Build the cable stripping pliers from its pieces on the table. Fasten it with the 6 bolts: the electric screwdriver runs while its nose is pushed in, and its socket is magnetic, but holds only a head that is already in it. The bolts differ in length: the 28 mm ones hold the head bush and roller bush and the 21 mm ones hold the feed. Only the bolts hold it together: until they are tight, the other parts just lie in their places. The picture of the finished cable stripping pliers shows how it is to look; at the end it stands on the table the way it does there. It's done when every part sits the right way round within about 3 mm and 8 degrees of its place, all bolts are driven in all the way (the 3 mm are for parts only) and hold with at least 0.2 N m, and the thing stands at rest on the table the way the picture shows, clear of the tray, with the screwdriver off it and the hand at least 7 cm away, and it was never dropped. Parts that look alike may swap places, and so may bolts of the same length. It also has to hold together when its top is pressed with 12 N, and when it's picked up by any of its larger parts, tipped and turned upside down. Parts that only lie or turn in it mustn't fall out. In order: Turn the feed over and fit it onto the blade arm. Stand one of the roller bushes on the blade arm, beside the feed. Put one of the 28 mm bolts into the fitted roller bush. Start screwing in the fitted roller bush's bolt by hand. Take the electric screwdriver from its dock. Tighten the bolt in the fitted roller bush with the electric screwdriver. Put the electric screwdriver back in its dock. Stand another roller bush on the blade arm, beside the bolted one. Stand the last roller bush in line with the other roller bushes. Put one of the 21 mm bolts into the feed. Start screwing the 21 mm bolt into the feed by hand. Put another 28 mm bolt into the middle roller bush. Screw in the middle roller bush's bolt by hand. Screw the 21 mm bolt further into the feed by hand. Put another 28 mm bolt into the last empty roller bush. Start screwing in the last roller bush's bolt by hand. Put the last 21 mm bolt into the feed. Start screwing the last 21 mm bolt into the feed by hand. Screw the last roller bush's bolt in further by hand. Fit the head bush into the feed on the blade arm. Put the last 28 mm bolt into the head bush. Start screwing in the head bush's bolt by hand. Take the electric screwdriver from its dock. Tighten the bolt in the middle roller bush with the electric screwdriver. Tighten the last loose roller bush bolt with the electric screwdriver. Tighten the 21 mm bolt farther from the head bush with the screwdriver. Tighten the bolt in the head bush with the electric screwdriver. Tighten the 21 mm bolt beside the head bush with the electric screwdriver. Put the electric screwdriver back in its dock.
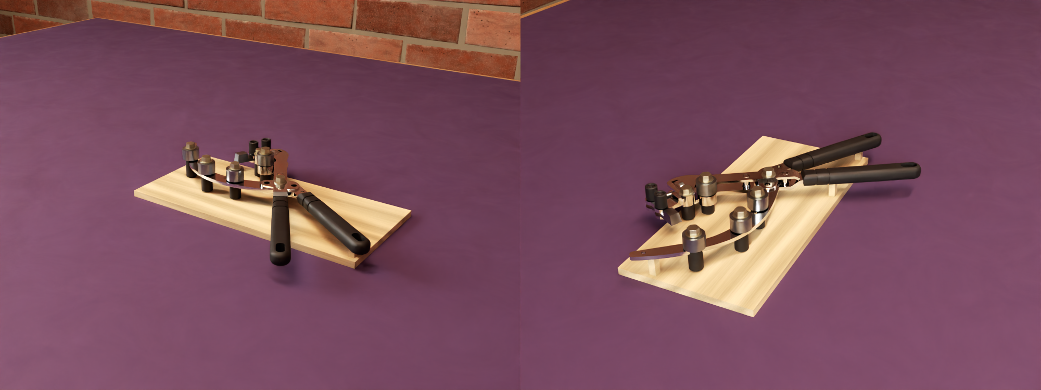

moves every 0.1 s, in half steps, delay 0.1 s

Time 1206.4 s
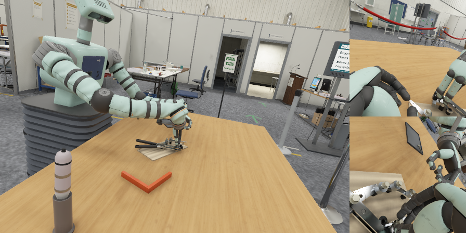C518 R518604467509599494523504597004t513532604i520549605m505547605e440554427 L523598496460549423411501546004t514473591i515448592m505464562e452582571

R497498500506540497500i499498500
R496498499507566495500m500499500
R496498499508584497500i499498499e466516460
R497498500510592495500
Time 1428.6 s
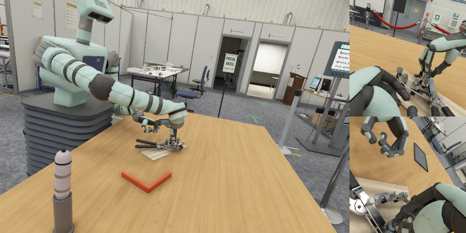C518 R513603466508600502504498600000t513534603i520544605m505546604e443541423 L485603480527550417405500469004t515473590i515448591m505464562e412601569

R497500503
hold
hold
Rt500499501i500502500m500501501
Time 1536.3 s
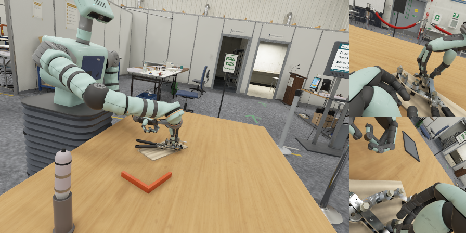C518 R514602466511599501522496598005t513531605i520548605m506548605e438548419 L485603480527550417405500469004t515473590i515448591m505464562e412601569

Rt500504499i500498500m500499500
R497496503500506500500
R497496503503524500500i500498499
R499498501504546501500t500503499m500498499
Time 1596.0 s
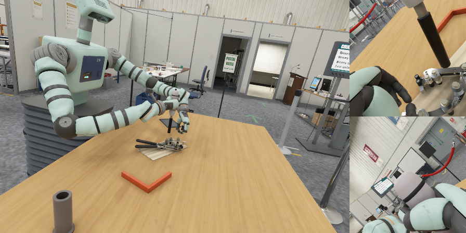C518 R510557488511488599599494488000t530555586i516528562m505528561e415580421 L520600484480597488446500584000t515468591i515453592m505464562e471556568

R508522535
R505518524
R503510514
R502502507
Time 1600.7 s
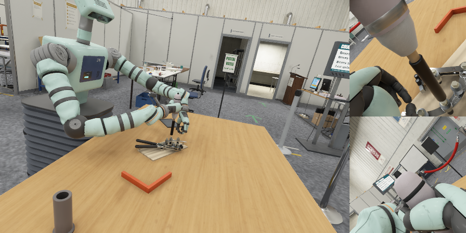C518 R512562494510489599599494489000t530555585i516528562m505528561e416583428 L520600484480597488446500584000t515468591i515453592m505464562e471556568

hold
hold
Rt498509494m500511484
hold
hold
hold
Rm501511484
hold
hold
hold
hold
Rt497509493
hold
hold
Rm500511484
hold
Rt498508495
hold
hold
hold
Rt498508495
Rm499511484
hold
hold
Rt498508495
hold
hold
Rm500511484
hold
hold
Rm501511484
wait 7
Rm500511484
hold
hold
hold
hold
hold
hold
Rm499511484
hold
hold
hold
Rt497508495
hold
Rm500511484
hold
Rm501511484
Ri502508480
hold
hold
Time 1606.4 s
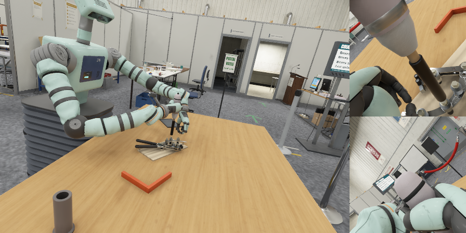C518 R512562494510489599599494489000t530555586i516528562m505528561e416583428 L520600484480597488446500584000t515468591i515453592m505464562e471556568

Rt498508495
hold
hold
hold
hold
hold
hold
Ri501508480
hold
Rm499511484
hold
hold
hold
hold
hold
Rm500511484
hold
hold
hold
Rm501511484
hold
hold
hold
hold
hold
hold
Rt498508495
Rm500511484
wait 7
Rm499511484
hold
hold
hold
hold
Rm500511484
hold
hold
hold
Rm501511484
hold
hold
hold
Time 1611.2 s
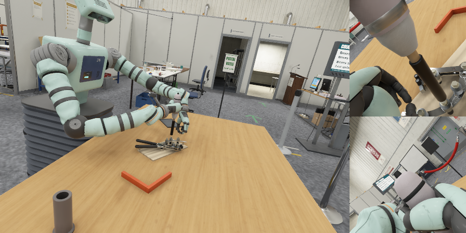C518 R512562494510489599599494489000t531555586i517528562m505528561e416583428 L520600484480597488446500584000t515468591i515453592m505464562e471556568

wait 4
Rm500511484
hold
hold
Ri502508481
hold
hold
R497498503 L496498502
R497502503 L496502502
R499506501m499511484 L496508502
R499506501t498507495 L494512500
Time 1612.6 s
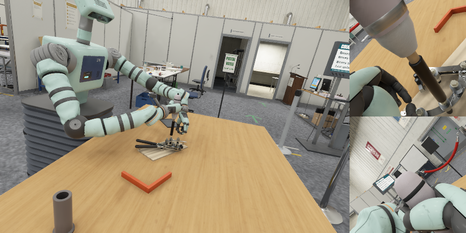C518 R512563494510489599599494489000t531555586i517528562m505528561e416583429 L520602484480597488446500584000t515468591i515453592m505464562e471556567

R499504501 L496512499
R499502501 L497510500
R497502500 L497506503
R497500500 L497504503
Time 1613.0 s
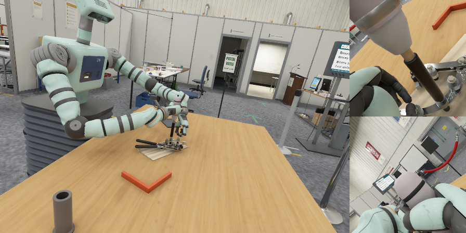C518 R512565494510489599599494489000t531555585i517528562m504528561e416584430 L519604483480597488446500584000t515468591i515453592m505464562e470558567

R497500503m500511484
R497502503 L499498501
Ri501508481
R499502499
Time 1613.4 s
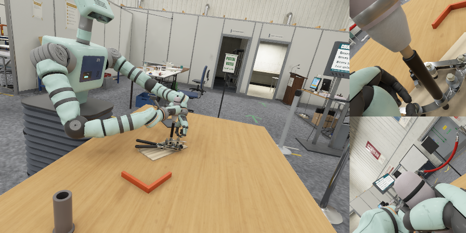C518 R512565494510489599599494489000t531555585i517528562m504528561e415584430 L519605484480597488446500584000t515468591i515453592m505464562e470558567

R499504499
R499504501t498508496m500511484
hold
R497504500
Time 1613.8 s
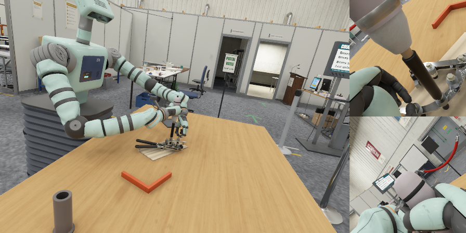C518 R512566494510490599599494489000t531555586i516528562m504528561e415585430 L519605484480597488446500584000t515468591i515453592m505464562e470558566

hold
hold
hold
R499498501
Rm501511484
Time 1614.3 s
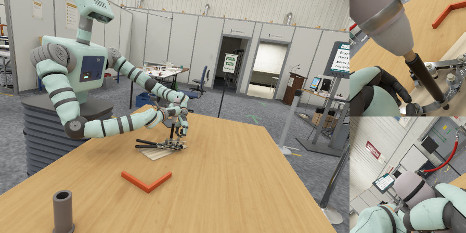C518 R512566494510490599599494489000t531554586i516528562m504528561e415585431 L520605484480597488446500584000t515468591i515453592m505464562e470558567

hold
Rt497509494
hold
hold
Rm500511484
hold
hold
hold
hold
hold
Rm499511484
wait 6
Rt497509494
hold
Rm500511484
hold
hold
hold
Rm501511484
Rt498508494
hold
hold
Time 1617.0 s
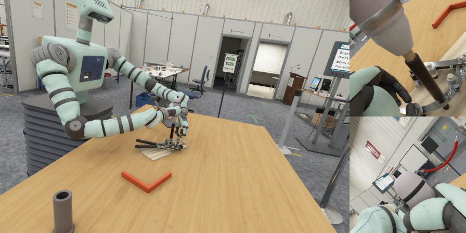C518 R512566494510490599599494489000t531555585i516528562m505528561e415585431 L520605484480597488446500584000t515468591i515453592m505464562e470558567

hold
hold
hold
Rm500511484
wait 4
Rt498507496m499511484
hold
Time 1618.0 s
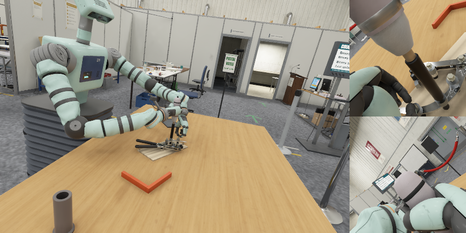C518 R512566494510490599599494489000t531555585i516528562m504528561e415585431 L520605484480597488446500584000t515468591i515453592m505464562e470558567

hold
R499500501i501508480
hold
R499502499
hold
R497502500
Rm500511485
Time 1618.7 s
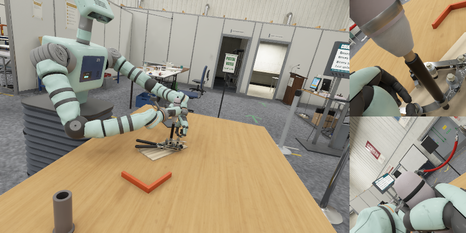C518 R512567494510490599599494489000t531555585i516528562m504528561e415585431 L519605484480597488446500584000t515468591i515453592m505464562e470558567

hold
hold
R497502500
Rm501511484
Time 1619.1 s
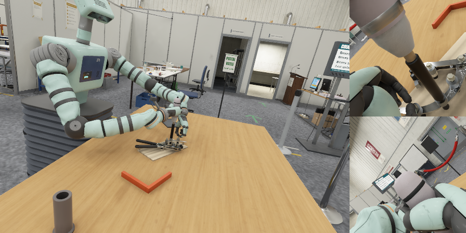C518 R512567494510490599599494489000t531555585i516528562m504528561e415585431 L520605484480597488446500584000t515468591i515453592m505464562e470558566

hold
hold
R499502501
hold
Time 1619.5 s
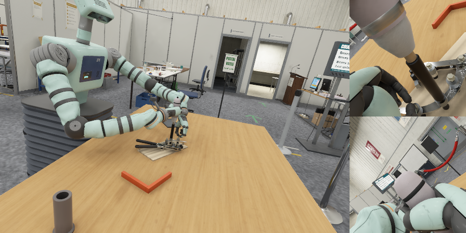C518 R512567494510490599599494489000t531555585i516528562m505528561e415585431 L520605484480597488446500584000t515468591i515453592m505464562e470558566

R497502500
R499502499
R500502500m500511485
R499502501
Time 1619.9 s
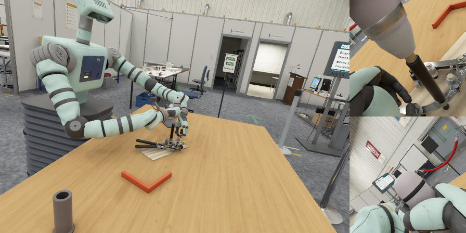C518 R512567494510490599599494489000t531555585i516528562m505528561e415585431 L519605484480597488446500584000t515468591i515453592m505464562e470558567

hold
R497502500
Rm499511484
hold
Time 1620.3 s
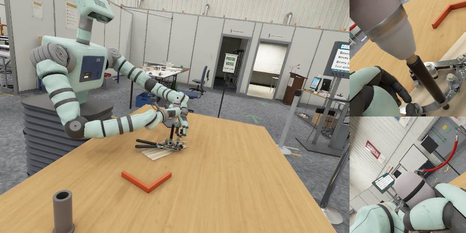C518 R512568494510490599599494489000t531555585i516528562m505528561e415585431 L520605484480597488446500584000t515468591i515453592m505464562e470558566

R497502500t497507496i501508481
hold
R499502499
hold
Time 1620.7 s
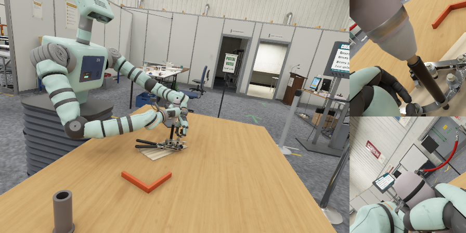C518 R512568494510490599599494489000t530555586i516528562m504528561e415585432 L519605484480597488446500584000t515468591i515453592m505464562e470558566

R500502500
R500504500
hold
hold
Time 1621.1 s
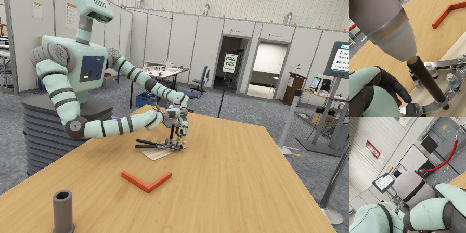C518 R512568494510490599599494489000t530555586i516528562m504528561e415585432 L519605484480597488446500584000t515468591i515453592m505464562e470558566

Rm500512485
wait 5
Rt498507495
Rm501511485
hold
hold
hold
Rt498507496
Rm500511485
L499500501
R496500499 L497502500
R496496499m499511485 L497504500
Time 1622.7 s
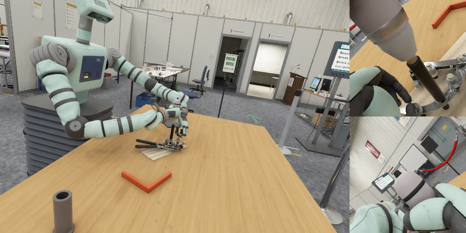C518 R512568494510490599599494489000t531555586i516528562m505528561e415585431 L519605484480597488446500584000t515468591i515453592m505464562e470558566

R499494499 L497506500
R500492500 L497504500
R499490501 L500500500
R497486500
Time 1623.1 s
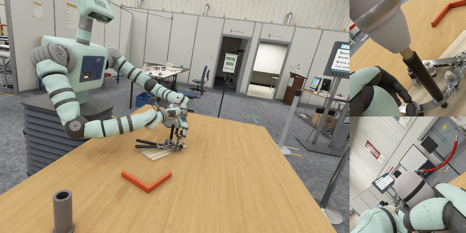C518 R512567494510490599599494489000t531555586i516528562m504528561e415585431 L519607484480597488446500584000t515469591i516453591m505464562e469559566

R499478499e508490491 L497498500
R496476499 Li500499501
R491474497t498508495
R484478488i502508481 L496494502
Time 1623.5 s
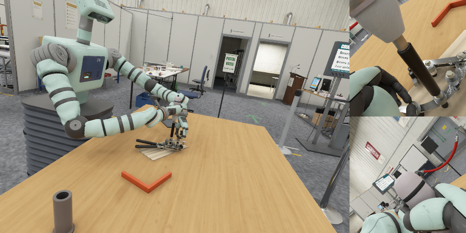C518 R512564494510489599599494489000t531555586i516528562m504528561e416583428 L520607484480597488446500584000t515469591i516453591m505464562e469559566

R475486474500500497500 L496490502t500498499
R474492473m501511485 L496488502
R479492481 L496488502t500499500
R487494491 Lt500501500
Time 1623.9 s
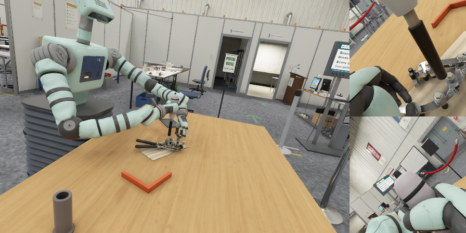C518 R508561489511488599599493489000t531555586i516528562m504528561e412583424 L519606484480597488446500584000t515468590i516453592m505464562e470558567

L499496501t500501500
hold
hold
hold
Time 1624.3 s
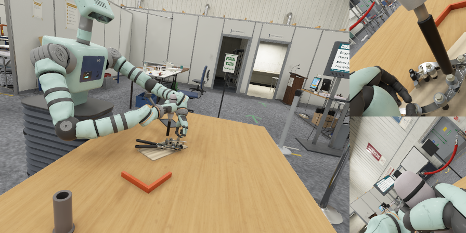C518 R507561488510488599599493489000t531555586i517528562m505528561e411584423 L519605483480597488446500584000t515469590i516452592m505464562e470558567

hold
hold
hold
Rm500511484
hold
hold
Ri501508481
hold
Rm499511485
hold
hold
hold
hold
Rm500511485
hold
Rm501511485
hold
hold
hold
hold
hold
hold
hold
hold
Rt497508495
hold
hold
hold
hold
Rm500511485
hold
hold
hold
hold
hold
hold
hold
hold
Rt498508495
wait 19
Ri502508481
Rm499511485
hold
hold
hold
Rt498509494m500511485
hold
hold
hold
Rm501511485
hold
hold
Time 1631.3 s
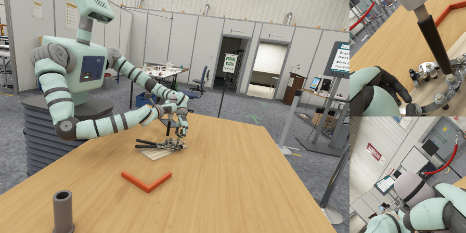C518 R507561488510488599599493489000t531555585i516528562m505528561e411584423 L519605483480597488446500584000t515469590i516452592m505464562e470558567

hold
hold
hold
hold
hold
hold
hold
hold
Ri501508481m500511485
Rt497508495
hold
hold
hold
hold
hold
hold
Rm499511485
hold
hold
hold
hold
Rm500511485
hold
Rm501511485
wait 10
R499498501
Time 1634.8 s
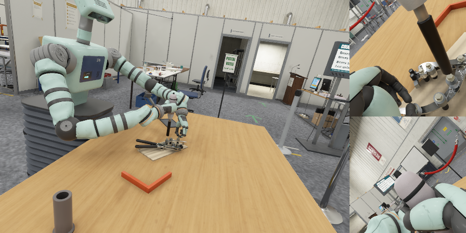C518 R507561488510488599599493489000t531555586i516528562m505528561e411584423 L519605483480597488446500584000t515469590i516452592m505464562e470558567

R499502501
R497506500
R497508500
R497506500
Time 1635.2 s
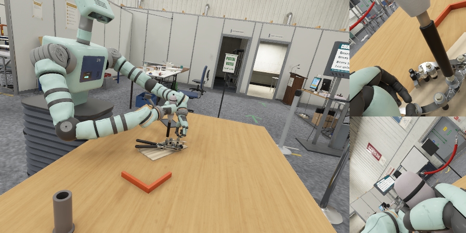C518 R507563487510488599599493489000t531555586i516528562m505528561e410585424 L519605483480597488446500584000t515469590i516452592m505464562e470558567

R499502501
R499500501
R499500501
R499500501
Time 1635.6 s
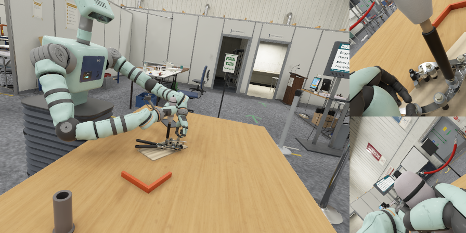C518 R507565487510488599599493489000t531555586i516528562m505528561e410586425 L519605483480597488446500584000t515469590i516452592m505464562e470558567

hold
R496500502
R497502500t498507495
R499500501
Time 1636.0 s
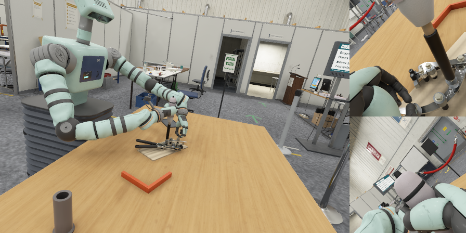C518 R507566487510488599599493489000t531555586i516528562m505528561e410586425 L519605483480597488446500584000t515469590i516452592m505464562e470558567

R497498503
hold
R497500500
Rm500511485
hold
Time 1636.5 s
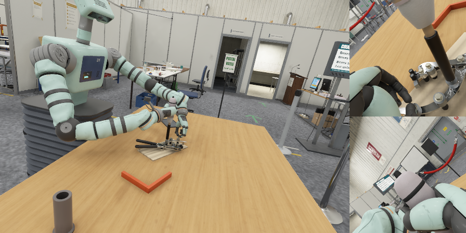C518 R507566487510489599599493489000t531555585i516528562m505528561e410586426 L519605484480597488446500584000t515469590i516452592m505464562e470558567

hold
hold
hold
hold
hold
Ri502508480m499511485
hold
hold
hold
hold
hold
hold
Rm500511485
hold
hold
hold
Rt498508496
Ri501508481m501512485
hold
hold
hold
hold
hold
hold
Rt497508494m500511485
hold
hold
Rm499511485
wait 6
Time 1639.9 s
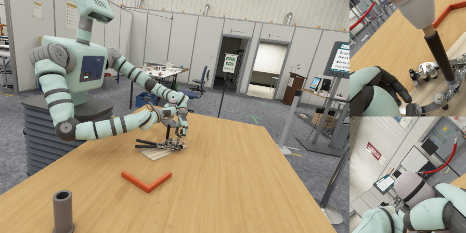C518 R507566487510489599599493489000t531555585i516528562m504528561e410586426 L519605484480597488446500584000t515469590i516452592m505464562e470558567

hold
Rm500511485
Rt498507496
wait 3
Rm501511485
R497500500
R497502500
hold
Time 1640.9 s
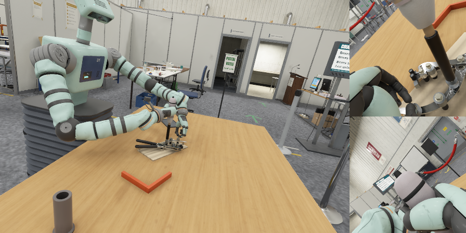C518 R507566487510489599599493489000t531555586i516528562m505528561e410586426 L519605484480597488446500584000t515469590i516452592m505464562e470558567

R499502501
hold
hold
R499502501m500511485
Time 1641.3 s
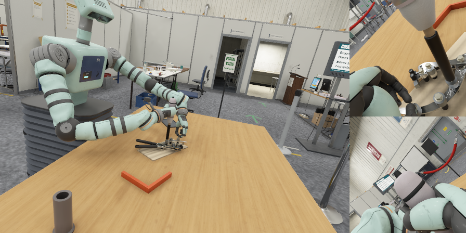C518 R507566488510489599599493489000t531555586i516528562m505528561e410586426 L519605484480597488446500584000t515469590i516452592m505464562e470558567

hold
R497502500
hold
Rm499511485
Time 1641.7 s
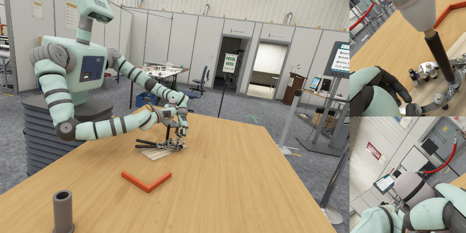C518 R507567488510489599599493489000t531555586i516528562m505528561e409586426 L519605484480597488446500584000t515469590i516452592m505464562e470558567

hold
R499502501
hold
R497502500
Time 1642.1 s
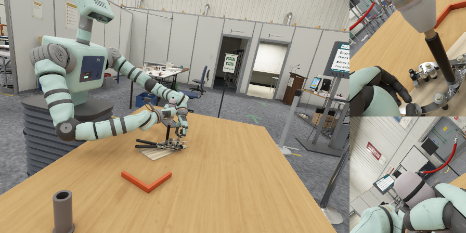C518 R507567488510489599599493489000t531555586i516528562m504528561e409586426 L519605484480597488446500584000t515469590i516452592m505464562e470558567

R497502500
Rt497507496
R499502501
Rm500511485
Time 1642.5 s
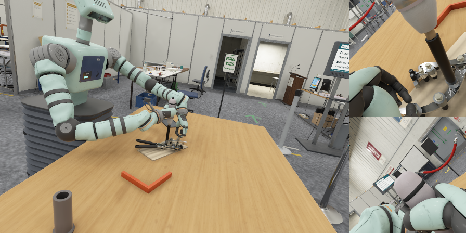C518 R507567488510489599599493489000t531555586i516528562m504528561e409587426 L519605484480597488446500584000t515469590i516452592m505464562e470558567

R497502500
hold
R499502501
hold
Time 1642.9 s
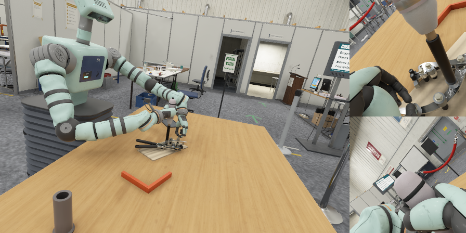C518 R507567488510489599599493489000t530555586i516528562m504528561e409587427 L519605484480597488446500584000t515469590i516452592m505464562e470558567

Rm501511485
hold
hold
R497502500
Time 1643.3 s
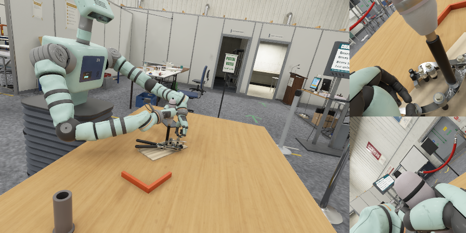C518 R507568488510489599599493489000t530555586i516528562m505528561e409587427 L519605484480597488446500584000t515469590i516452592m505464562e470558566

Rt498507495
R499502501
Ri502508481
Rm500511485
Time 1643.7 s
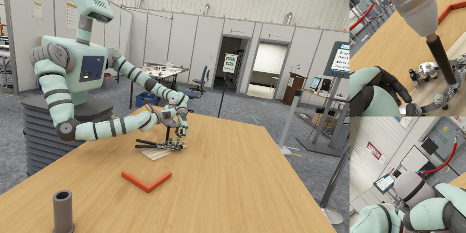C518 R507568488510490599599493489000t531555585i516528562m505528561e409587427 L519605484480597488446500584000t515469590i516452592m505464562e470558567

hold
R497502500
hold
Rm499511485
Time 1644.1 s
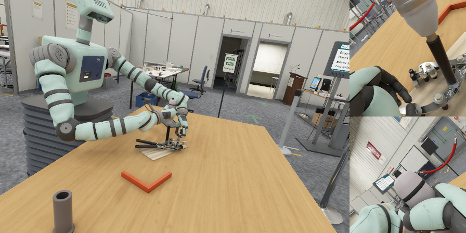C518 R507568488510490599599493489000t531555585i517528562m505528561e409587427 L519605484480597488446500584000t515469590i516452592m505464562e470558566

hold
Ri501508481
hold
hold
